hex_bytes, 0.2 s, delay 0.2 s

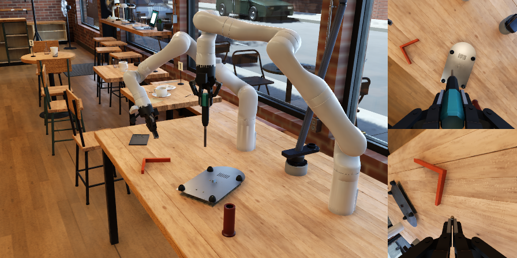R -192 711 1843, 38 83 -41, -29 53 80, 2. L 47 440 1507, 1 100 0, 95 -1 -32, 27. Camera 1576, 0 35 94, 100 0 0

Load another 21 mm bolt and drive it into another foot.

82768391C8CB82A596FFF8087F681380F80581FCBA
